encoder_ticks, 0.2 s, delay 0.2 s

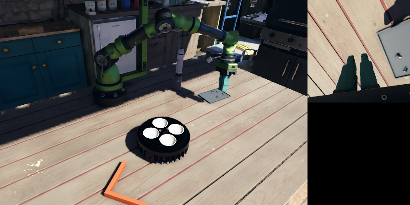R joints -34 51 36 67 -68 89 -22, 359 404 104, 18 -13 -98, -91 35 -21, 12. Camera 861 -393 590, -66 51 -55, 59 80 4
1657,2625,2457,2808,1275,3063,1801,12

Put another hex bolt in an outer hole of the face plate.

1633,2677,2532,2782,1312,2912,2003,12
